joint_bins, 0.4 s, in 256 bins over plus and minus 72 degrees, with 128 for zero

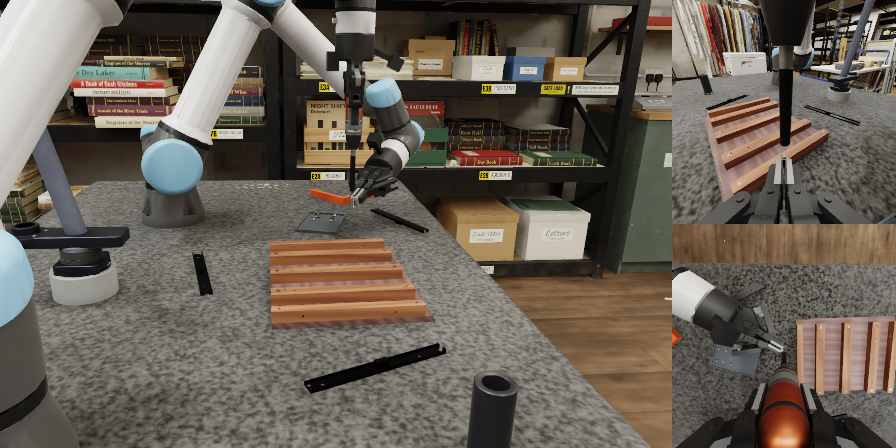R joints 47 36 53 89 90 47, 469 211 275, 0 -1 -100, 0 -100 1, 34. L joints -14 29 103 67 52 17, 489 235 104, -54 -77 -34, -82 57 0, 2. Camera 337 -841 379, 9 95 -30, 100 -9 1

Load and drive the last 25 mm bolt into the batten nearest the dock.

128 128 128 128 128 128 74 129 128 129 129 127 128 0
